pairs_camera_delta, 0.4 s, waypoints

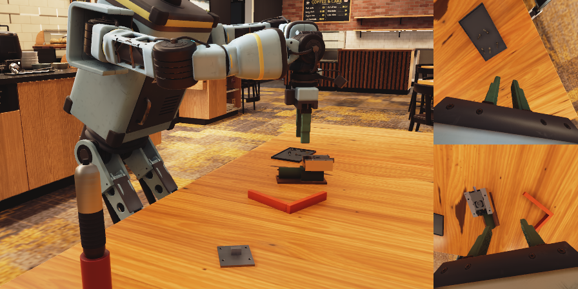R 212 -23 1057, 1 97 23, -3 23 -97, 62. L 310 -140 1472, 0 97 23, -23 -22 95, 25. Base. Camera 369, -1 -97 -24

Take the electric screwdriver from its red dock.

R: position x=-91 y=-28 z=-112 rotation rx=+0.4 ry=-1.7 rz=+0.0 | L: position x=+0 y=+1 z=+0 rotation rx=+0.1 ry=+0.0 rz=+0.0 | base forward=+0 left=+0 turn_left=+0.0
